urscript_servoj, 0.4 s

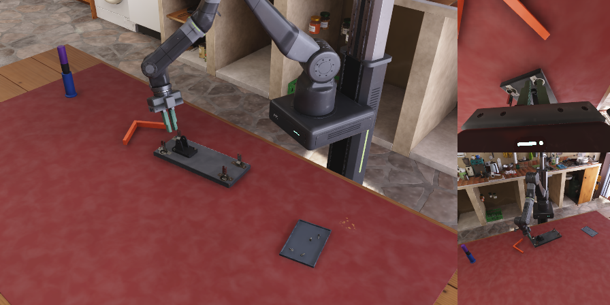R joints 19 53 76 21 61 -127, 551 -156 56, -3 35 -94, -99 -10 0, 12. Torso joints 438. Base. Camera 1079 1170 971, -40 -70 -59, -87 50 0
servoj([0.3271, 0.9329, 1.3331, 0.3739, 1.0566, -2.2202])
rq_move(227)
set_torso([0.438])
set_base([0.000, 0.000, 0.0000])

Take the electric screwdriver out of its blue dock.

servoj([0.3336, 0.9022, 1.3236, 0.3644, 1.0968, -2.2089])
